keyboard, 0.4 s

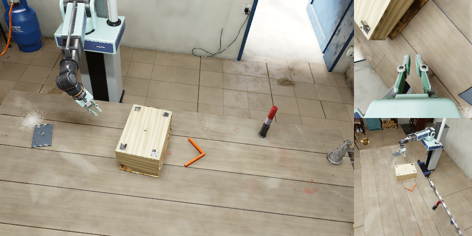R -311 1157 1021, 47 88 3, -67 38 -64, 13. Base. Camera 1339, 6 75 65, 100 -8 0

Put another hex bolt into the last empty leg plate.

> a61 f15 s15 i15 e21 l4 x2
